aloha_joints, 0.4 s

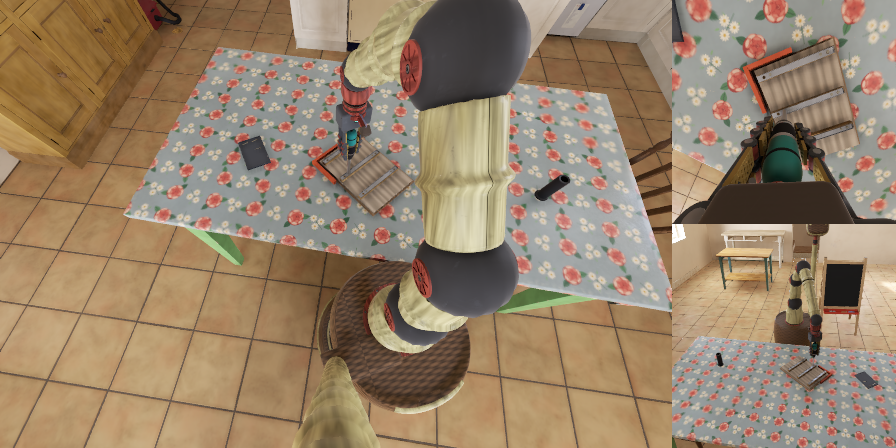R joints 6 7 31 94 1 47 -12, 566 -55 930, 2 1 -100, 9 -100 -1, 34. Torso joints 155. Base. Camera 34 172 1623, 38 -13 -91, -31 -95 0
[0.110, 0.125, 0.542, 1.642, 0.021, 0.823, -0.212, 0.25, 0.155, 0.000, 0.000, 0.000]

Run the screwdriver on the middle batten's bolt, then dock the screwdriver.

[0.110, 0.121, 0.540, 1.644, 0.020, 0.827, -0.211, 0.01, 0.155, 0.000, 0.000, 0.000]
